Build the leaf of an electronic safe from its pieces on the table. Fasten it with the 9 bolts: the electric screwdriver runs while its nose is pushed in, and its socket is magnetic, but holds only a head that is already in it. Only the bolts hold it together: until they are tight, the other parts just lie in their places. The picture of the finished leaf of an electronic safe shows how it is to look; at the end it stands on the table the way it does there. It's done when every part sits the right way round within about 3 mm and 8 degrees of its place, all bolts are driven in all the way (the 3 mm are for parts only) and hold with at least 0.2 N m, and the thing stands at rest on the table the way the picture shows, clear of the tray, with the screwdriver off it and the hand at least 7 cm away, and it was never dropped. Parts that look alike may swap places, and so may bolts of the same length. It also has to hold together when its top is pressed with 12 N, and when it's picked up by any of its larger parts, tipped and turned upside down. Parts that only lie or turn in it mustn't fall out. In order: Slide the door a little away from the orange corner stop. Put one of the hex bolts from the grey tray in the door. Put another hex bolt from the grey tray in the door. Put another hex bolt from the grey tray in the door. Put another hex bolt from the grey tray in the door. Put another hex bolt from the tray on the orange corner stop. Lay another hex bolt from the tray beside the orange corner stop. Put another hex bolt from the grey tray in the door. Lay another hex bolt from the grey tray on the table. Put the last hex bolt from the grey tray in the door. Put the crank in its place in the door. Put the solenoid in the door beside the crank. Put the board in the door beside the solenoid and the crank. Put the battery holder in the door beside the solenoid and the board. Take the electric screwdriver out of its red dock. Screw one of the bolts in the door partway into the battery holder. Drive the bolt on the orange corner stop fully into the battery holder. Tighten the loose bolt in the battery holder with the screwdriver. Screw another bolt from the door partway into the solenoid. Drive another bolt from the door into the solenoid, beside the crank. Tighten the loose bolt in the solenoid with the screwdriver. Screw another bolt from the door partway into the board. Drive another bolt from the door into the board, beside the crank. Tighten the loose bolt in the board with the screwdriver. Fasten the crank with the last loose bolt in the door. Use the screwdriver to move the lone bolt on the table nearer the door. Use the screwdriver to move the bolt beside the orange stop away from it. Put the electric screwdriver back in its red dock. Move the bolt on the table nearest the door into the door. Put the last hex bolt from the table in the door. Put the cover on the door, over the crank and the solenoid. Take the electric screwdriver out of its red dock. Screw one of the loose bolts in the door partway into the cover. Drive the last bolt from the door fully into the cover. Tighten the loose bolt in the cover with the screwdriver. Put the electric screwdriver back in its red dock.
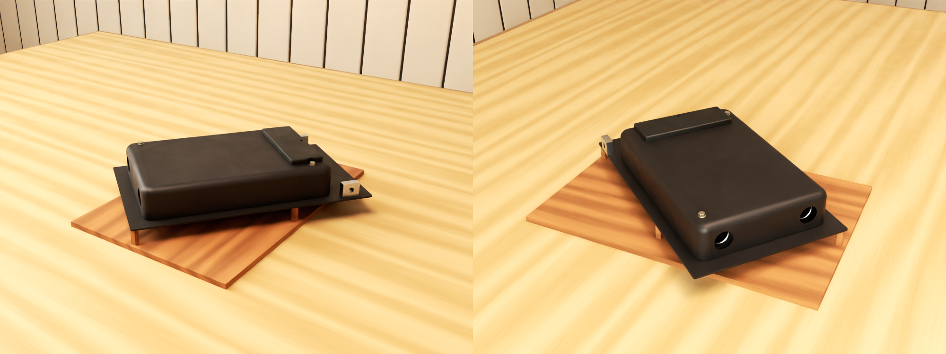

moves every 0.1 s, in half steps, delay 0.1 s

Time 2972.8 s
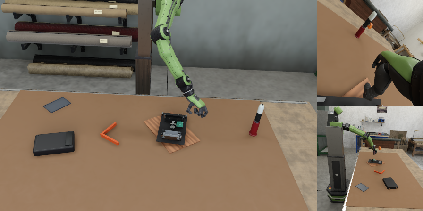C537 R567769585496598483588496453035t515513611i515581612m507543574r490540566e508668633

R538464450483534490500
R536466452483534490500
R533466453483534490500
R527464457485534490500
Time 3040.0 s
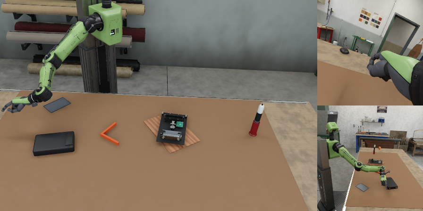C537 R310769569460590481409463517000t533578594i529610622m505540564r490538558e346727648

R562524492513474497500
R572528491515470495500
R577532495516468494500
R577530495516468494500
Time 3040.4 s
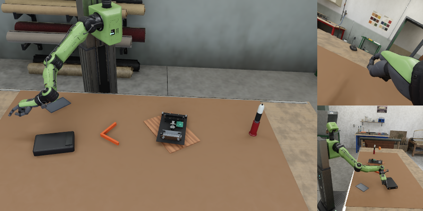C537 R323774568466592483407465496000t533578594i529610622m505540564r490538558e347731650

R578530499515468495500
R578528502515468495500
R578528505515468495500
R575524504513468494500
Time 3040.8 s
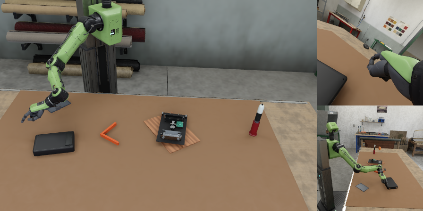C537 R337780568472595486409469474000t533578594i529610622m505540564r490538558e348735651

R566520507512472495500
R556516507510476497500
R545514509509480498500
R536510509504486499500
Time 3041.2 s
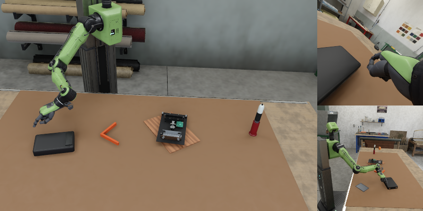C537 R351784569477597489415474453000t533578594i529610622m505540564r490538558e350739654

R520506504502492499500
hold
hold
hold
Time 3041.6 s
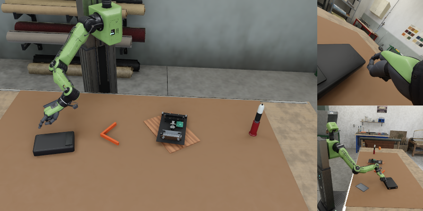C537 R356785570478597489419476447000t533578594i529610622m505540564r490538558e350741655

hold
R501500502
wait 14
R502506499500502497500
R504518499502508493500
R507530499502512490500
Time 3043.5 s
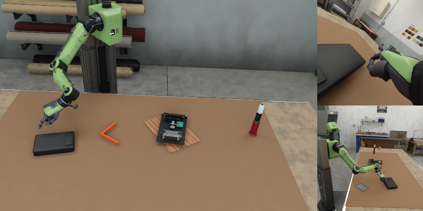C537 R356786570479597489418477447000t533578594i529610622m505540564r490538558e351741655

R506534500501508492500
R504534502500502494500
R500528503500498497500
R500522503500496497500
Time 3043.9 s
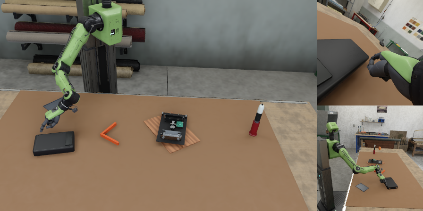C537 R357793570484598492414482452000t533578594i529610622m505540564r490538558e354743654

R500520503500496500500
R500514503500496500500
R500506503
hold
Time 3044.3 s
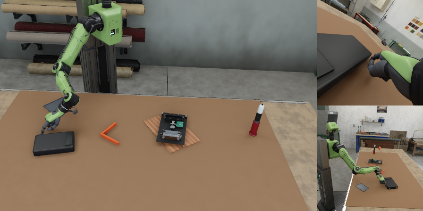C537 R357797571485599492415483449000t533578594i529610622m505540564r490538558e354745656

hold
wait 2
R500500497
R500500494500498500500
R502500490500494500500
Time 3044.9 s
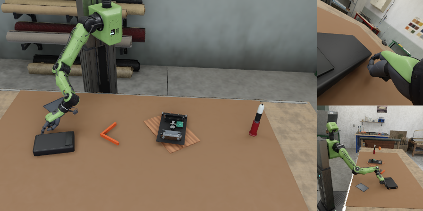C537 R357797571485599491416483449000t533578594i529610622m505540564r490538558e354745656

R500498484500492500500
R496498480500492500500
R494500474500492500500
R494500468499490498500i502501499
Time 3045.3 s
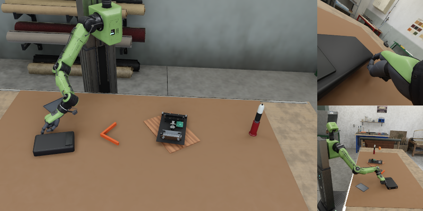C537 R357797568486599491418483445000t533578594i527609622m505540564r490538558e355744655

R496500461499486498500
R496500459500482500500i503502499
R498498457500482500500
R498498457500482500500i503502499
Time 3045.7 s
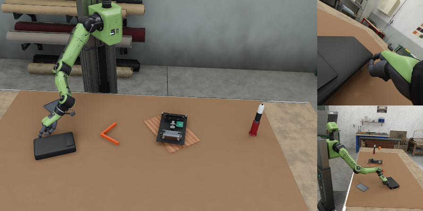C537 R356797561487599490423484438000t533578594i527609622m505540564r490538558e357743652

R499498456500482500500i503502499
R500500457500480500500
R503500463499482498500
R504500468497484500500i503502500
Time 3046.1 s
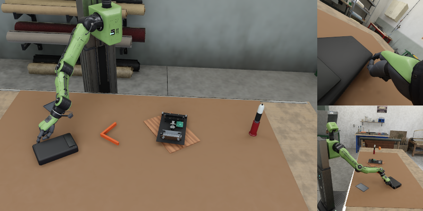C537 R355797551489599489433484428000t533578594i528610621m505540564r490538558e363740647

R505498472500486500500
R503498479500490500500
R504500489500494500500i503502499
Ri502503499
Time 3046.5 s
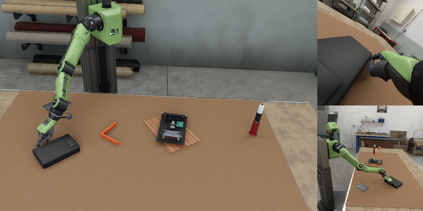C537 R356797546491599488438485423000t533578594i530611621m505540564r490538558e366738645

hold
Ri501502499
Ri501500499
R500498500
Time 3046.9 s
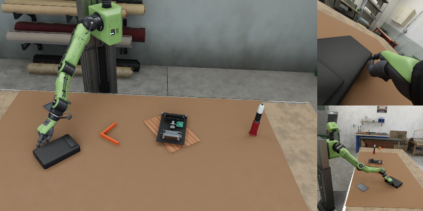C537 R356797546491599488439485422000t533578594i530613621m505540564r490538558e366738645

R500494500500502500500
R498486501500504500500i500498500
R497478503498506501500
R495474504498508501500i499498501
